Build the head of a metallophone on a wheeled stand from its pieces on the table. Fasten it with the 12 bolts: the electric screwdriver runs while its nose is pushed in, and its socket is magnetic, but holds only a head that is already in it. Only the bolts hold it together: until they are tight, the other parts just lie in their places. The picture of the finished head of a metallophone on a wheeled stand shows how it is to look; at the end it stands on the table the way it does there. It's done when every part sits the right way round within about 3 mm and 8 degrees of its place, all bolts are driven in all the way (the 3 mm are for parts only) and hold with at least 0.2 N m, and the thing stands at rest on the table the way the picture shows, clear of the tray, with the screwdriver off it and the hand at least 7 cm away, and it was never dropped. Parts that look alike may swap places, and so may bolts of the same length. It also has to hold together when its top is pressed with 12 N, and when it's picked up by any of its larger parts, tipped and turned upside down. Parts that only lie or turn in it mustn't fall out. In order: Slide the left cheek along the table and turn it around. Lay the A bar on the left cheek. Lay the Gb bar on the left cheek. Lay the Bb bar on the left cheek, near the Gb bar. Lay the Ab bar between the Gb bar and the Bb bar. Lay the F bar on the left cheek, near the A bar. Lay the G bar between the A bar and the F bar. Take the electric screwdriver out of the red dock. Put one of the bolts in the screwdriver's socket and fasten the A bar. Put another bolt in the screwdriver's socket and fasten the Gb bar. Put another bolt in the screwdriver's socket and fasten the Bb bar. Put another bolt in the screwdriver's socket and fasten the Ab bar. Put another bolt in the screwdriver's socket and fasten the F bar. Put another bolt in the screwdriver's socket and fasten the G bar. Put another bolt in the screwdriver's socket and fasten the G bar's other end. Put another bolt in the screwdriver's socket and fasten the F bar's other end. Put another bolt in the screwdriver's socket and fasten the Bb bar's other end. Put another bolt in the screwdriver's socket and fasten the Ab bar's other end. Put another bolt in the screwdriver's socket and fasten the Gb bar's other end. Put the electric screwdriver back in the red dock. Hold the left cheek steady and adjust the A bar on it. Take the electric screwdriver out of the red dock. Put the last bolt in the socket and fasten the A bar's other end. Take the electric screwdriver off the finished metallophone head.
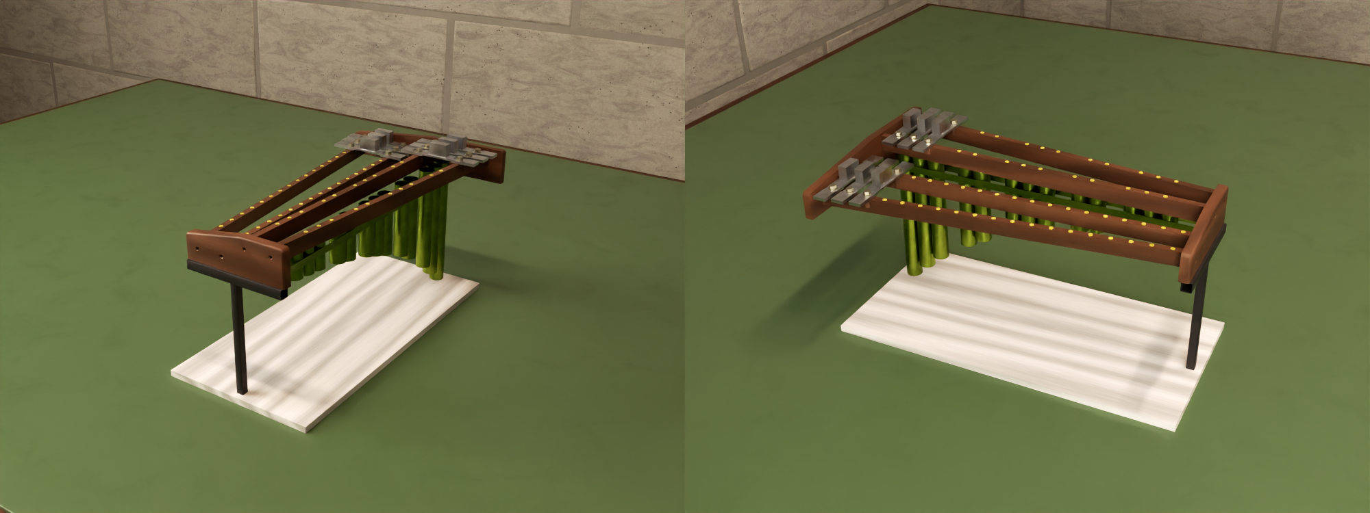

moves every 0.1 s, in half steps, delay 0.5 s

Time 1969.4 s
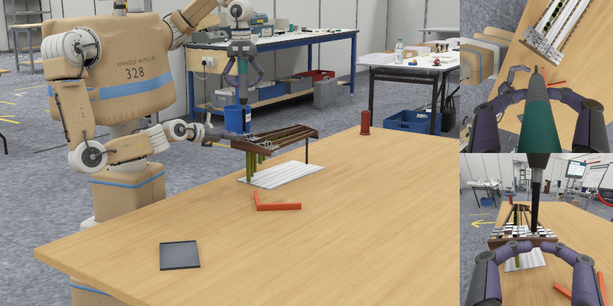C516 R515609705584529545548496413010t500486630i500513631e408607641 L518574710502600495600499506023t500522630i500481631e508491767

R498508499500504503500 L503534502500468500500
L496534499500484500500
L496526499
L497514500
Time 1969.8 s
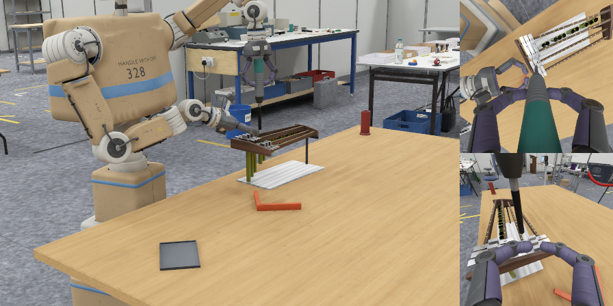C516 R524612708584541534537499407010t500486630i500513631e419604652 L528576719504600495587499549023t500522630i500481631e511494774

hold
hold
L496494499
hold
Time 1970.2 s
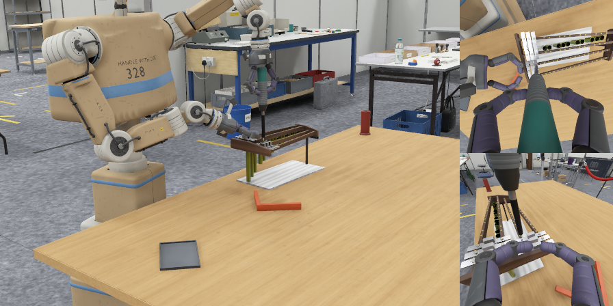C516 R524613708584542533536500407010t500486630i500513631e419604652 L529584719504600495579499562023t500522630i500481631e514499774

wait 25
L496498499
L496500499
L496502499
L496502499
hold
hold
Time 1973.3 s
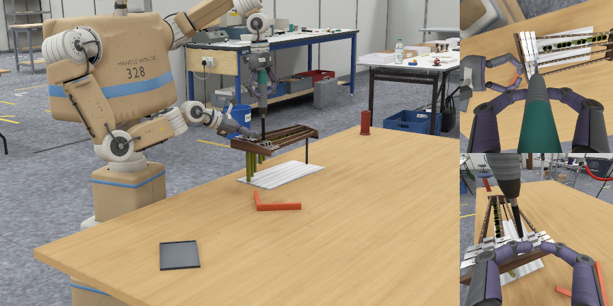C516 R524613708584542533536500407010t500486630i500513631e419604652 L529585719504600495579499561023t500522630i500481631e514500774

hold
hold
L498496499
hold
